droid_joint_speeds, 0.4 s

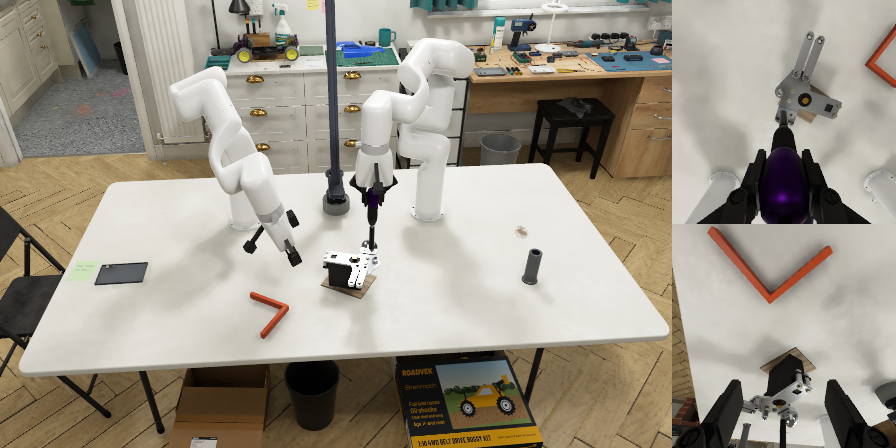R joints -63 16 82 121 1 57 88, 494 -157 952, -11 27 -96, -94 -35 1, 80. L joints 26 -12 8 117 2 73 -146, 406 84 1064, 2 -1 -100, 0 -100 1, 35. Camera 1769 -90 1938, -82 4 -58, 6 100 -2

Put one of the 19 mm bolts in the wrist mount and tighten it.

[0.00, 0.00, 0.00, 0.00, 0.00, 0.00, 0.00, 0.10, 0.00, 0.00, 0.00, 0.02, 0.00, -0.02, 0.00, 1.00]
